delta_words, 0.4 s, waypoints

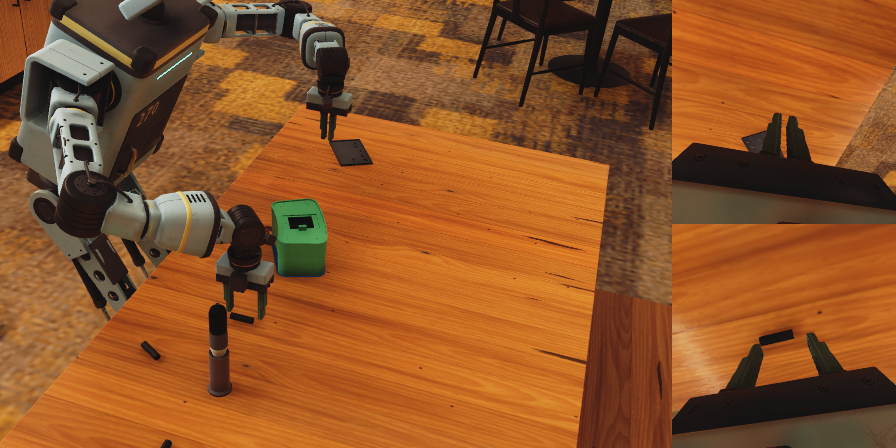R -127 1123 1366, 1 100 0, 95 -1 -31, 61. L 36 1010 1969, 0 100 0, -95 0 31, 9. Base. Camera 1923, 3 55 84, 100 -6 0

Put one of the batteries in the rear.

R left 8 down 15 away 7 ccw 1 close 2 L right 0 open 1
